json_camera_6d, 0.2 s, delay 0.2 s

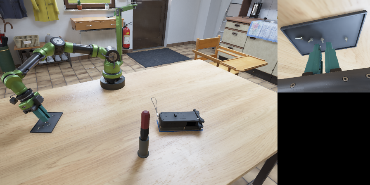R -447 121 837, 39 78 48, -1 -52 85, 12. Camera 584, 3 -86 -52
{"arm": {"position": [-0.447, 0.121, 0.837], "rotation": [-0.922, 0.333, 0.197, -0.007, -0.523, 0.852], "gripper": 0.012}}

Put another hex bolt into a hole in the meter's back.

{"arm": {"position": [-0.446, 0.133, 0.845], "rotation": [-0.922, 0.315, 0.227, 0.032, -0.522, 0.852], "gripper": 0.012}}
